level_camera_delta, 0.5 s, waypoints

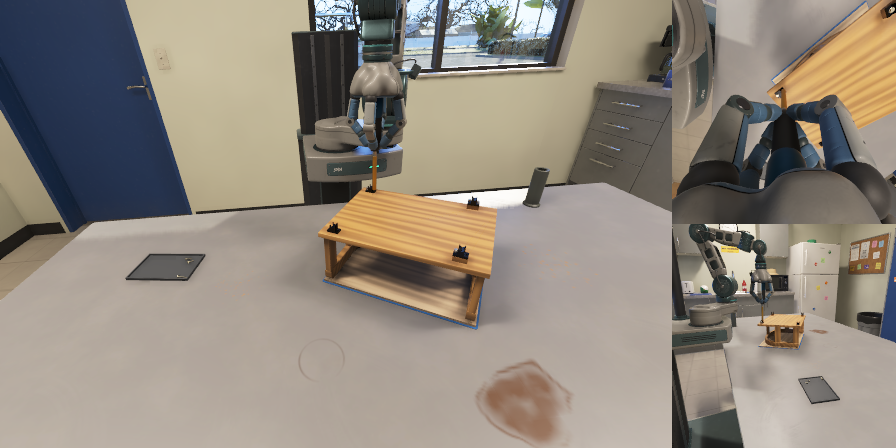R 82 188 688, 0 100 0, -34 0 -94, 16, tips 0 -17 155, 18 0 155, 0 18 155, -18 0 155. Base. Camera 448, -2 51 86, 100 4 0

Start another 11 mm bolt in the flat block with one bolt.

R502481500500500500485t501519489i467497477m504468477r531497479 B500500500
